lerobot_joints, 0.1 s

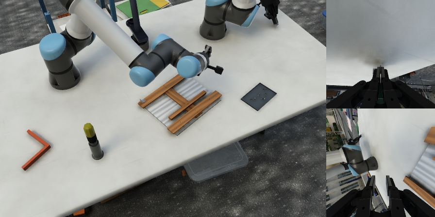R joints 29 26 94 103 35 -11, 408 151 189, -54 64 -55, 24 -51 -82, 25. L joints -125 -5 157 147 54 -100, 158 763 36, 53 27 -81, -45 90 0, 1. Camera 1210 -422 1073, -56 26 -78, 43 90 -1
{"right_j1.pos": 29.1, "right_j2.pos": 26.0, "right_j3.pos": 93.9, "right_j4.pos": 103.3, "right_j5.pos": 35.3, "right_j6.pos": -11.3, "right_grip.pos": 29, "left_j1.pos": -124.6, "left_j2.pos": -4.8, "left_j3.pos": 157.1, "left_j4.pos": 146.6, "left_j5.pos": 54.3, "left_j6.pos": -100.1, "left_grip.pos": 2}

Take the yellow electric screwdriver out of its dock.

{"right_j1.pos": 27.0, "right_j2.pos": 23.1, "right_j3.pos": 95.5, "right_j4.pos": 101.8, "right_j5.pos": 38.7, "right_j6.pos": -11.4, "right_grip.pos": 63, "left_j1.pos": -123.3, "left_j2.pos": -12.6, "left_j3.pos": 156.8, "left_j4.pos": 139.6, "left_j5.pos": 56.0, "left_j6.pos": -98.2, "left_grip.pos": 0}
